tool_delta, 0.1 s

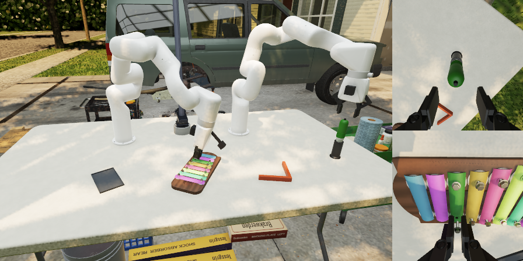R 8 537 952, -21 97 8, -37 0 -93, 11. L 674 361 1015, 0 100 0, 64 0 -77, 60. Camera 1360, 0 41 91, 100 0 0

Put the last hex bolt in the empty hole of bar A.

R501500505500501500489 L500500500
